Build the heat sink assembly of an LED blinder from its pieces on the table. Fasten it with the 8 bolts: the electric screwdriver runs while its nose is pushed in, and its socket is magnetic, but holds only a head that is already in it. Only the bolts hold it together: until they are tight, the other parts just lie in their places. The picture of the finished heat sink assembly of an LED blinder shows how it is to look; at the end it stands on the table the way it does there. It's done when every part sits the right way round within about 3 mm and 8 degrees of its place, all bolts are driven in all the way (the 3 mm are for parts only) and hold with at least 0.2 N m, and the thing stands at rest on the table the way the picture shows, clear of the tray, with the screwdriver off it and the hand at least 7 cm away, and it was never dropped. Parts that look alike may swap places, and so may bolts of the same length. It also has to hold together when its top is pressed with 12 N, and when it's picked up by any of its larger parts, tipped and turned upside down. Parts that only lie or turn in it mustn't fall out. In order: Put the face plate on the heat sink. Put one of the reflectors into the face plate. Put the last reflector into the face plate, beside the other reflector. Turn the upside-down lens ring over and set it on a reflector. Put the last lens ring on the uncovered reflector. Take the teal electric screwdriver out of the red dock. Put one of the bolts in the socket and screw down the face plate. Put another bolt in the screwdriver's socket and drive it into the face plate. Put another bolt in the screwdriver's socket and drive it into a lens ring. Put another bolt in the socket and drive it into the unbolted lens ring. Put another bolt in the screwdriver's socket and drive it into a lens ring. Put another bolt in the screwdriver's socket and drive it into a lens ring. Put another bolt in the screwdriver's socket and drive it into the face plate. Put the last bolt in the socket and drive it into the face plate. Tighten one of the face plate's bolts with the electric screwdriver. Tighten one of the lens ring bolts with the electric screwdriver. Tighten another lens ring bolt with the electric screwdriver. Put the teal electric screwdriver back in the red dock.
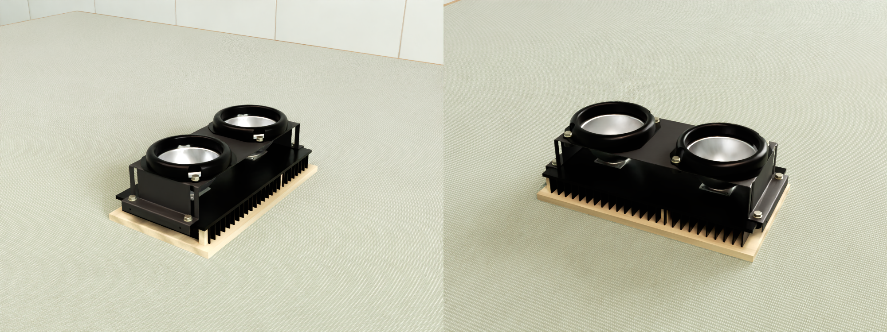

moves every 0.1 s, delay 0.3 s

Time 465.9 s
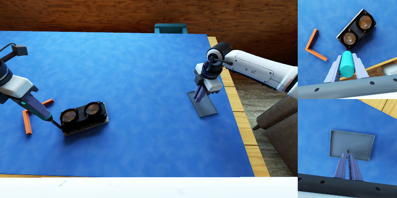C556 R555647348501600499522499403010e598563286 L407614310500600499596500471033e361536250 E500556

hold
hold
hold
hold
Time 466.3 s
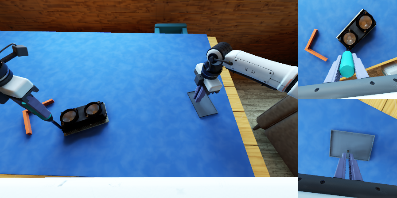C556 R555647348501600499522499403010e597563286 L407614310500600499596500471033e361536250 E500556

L501499500
L502499500
L502499501
L502499501
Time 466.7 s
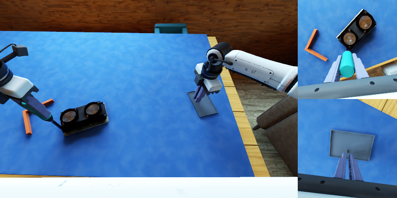C556 R555647348501600499522499403010e597563286 L407614310500600499596500471033e361536250 E500556

hold
L501499501
L500499501
L499500501
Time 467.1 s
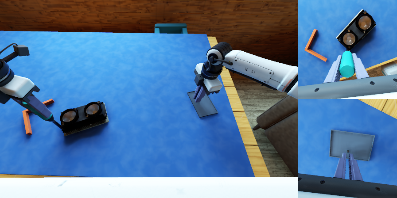C556 R555647348501600499522499403010e597563286 L408614311499600499596500471033e362536251 E500556

L498500500
L498500499
L499500498
hold
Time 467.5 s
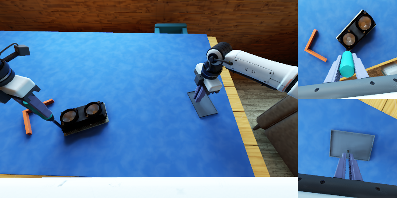C556 R555647348501600499522499403010e597563286 L408614311500600498596500471033e362536251 E500556

L501499499
L501500500
L501500501
L500500501
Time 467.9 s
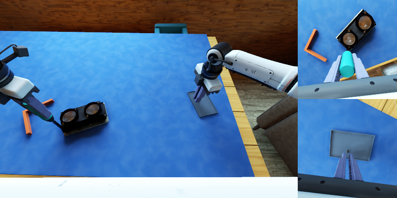C556 R555647348501600499522499403010e597563286 L407615310500600499596500471033e361536250 E500556

L500500500
L499500500
hold
L499500499
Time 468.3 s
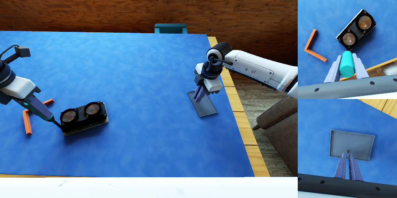C556 R555647348501600499522499403010e598563286 L408615310499600499596500471033e362536251 E500556

L501500499
hold
L502500500
L501501501
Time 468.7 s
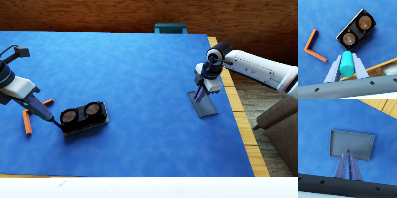C556 R555647348501600499522499403010e597563286 L407615310500600499596500472033e361536250 E500556

L500500502
L499500502
L498500501
hold
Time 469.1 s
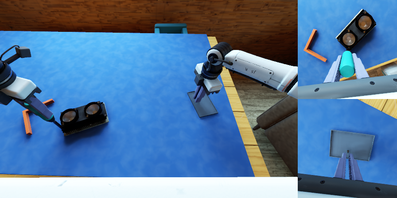C556 R555647348501600499522499403010e597563286 L408615311499600499596500471033e362536251 E500556

L500500500
L500500500
hold
hold
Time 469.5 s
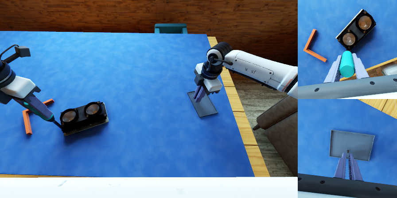C556 R555647348501600499522499403010e597563286 L407615311500600498596499471033e362536251 E500556

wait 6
R500503500 L500501500
R500506500 L500502500
R500510500500501500500 L500504499
R499512500 L500506499
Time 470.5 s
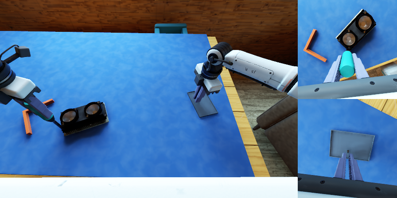C556 R555647348501600499522499403010e597563286 L408615311500600498596500471033e362536251 E500556

R499511499 L499506498
R500507500 L499506498
R499504500 L499506498
L499506498
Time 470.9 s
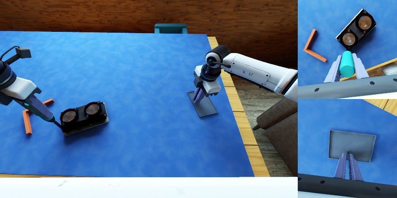C556 R554651348500600499521499402010e596565286 L408616311500600499596500471033e361536251 E500556

hold
L499507498
R500500501
L499507498
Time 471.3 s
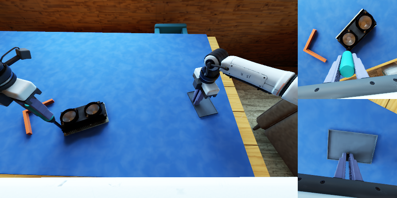C556 R554653348501600499522499402010e596565286 L407616310500600500596500471033e361536250 E500556

L499508498
hold
hold
hold
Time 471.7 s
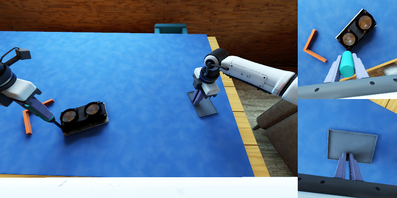C556 R554653348500600499522499402010e596565286 L407616310500600500596500471033e361536250 E500556

hold
hold
hold
R499500500500500500491
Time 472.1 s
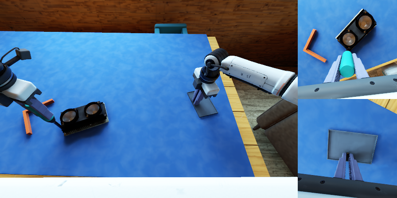C556 R554653348500600499522499402010e596565286 L407616310500600500596500471033e361536250 E500556

hold
hold
hold
hold
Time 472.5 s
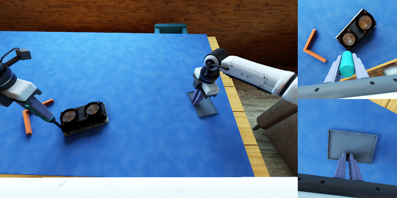C556 R554653348500600499522499402010e596565286 L407617310500600500596500471033e361536250 E500556

hold
hold
hold
hold
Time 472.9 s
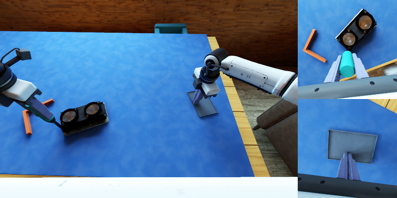C556 R554653348500600499522499402002e596565286 L407617310500600500596500471033e361536250 E500556

hold
hold
hold
hold
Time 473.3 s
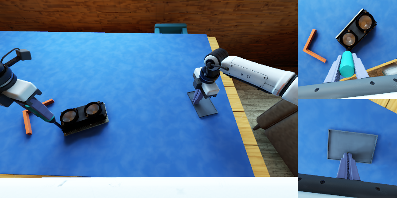C556 R554653348500600499522499402002e596565286 L407617310500600500596500471033e361536250 E500556

hold
hold
hold
L500505498
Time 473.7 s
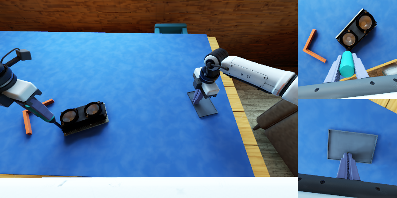C556 R554653348500600499522499402002e596565286 L407617310500600500596500472033e361536250 E500556

hold
hold
hold
hold
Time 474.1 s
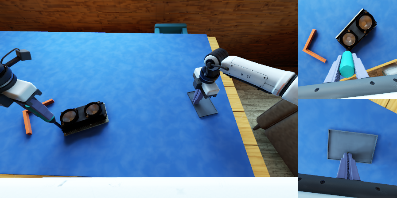C556 R554653348500600499522499402002e596565286 L407617310500600500596500472033e361536250 E500556

hold
hold
hold
hold
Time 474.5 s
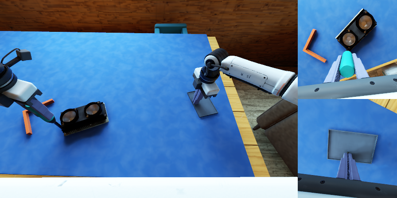C556 R554653348500600499522499402002e596565286 L407617310500600500596500472033e361536250 E500556

hold
hold
hold
hold
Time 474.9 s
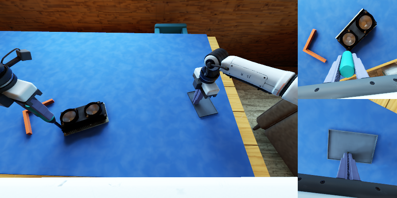C556 R554653348500600499522499402002e596565286 L407617310500600500596500472033e361536250 E500556

hold
hold
hold
hold
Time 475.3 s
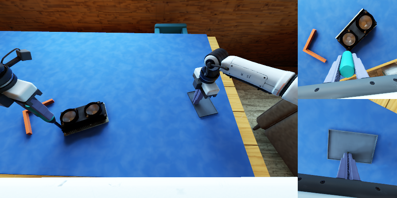C556 R554653348500600499522499402002e596565286 L407617310500600500596500472033e361536250 E500556

hold
hold
hold
hold
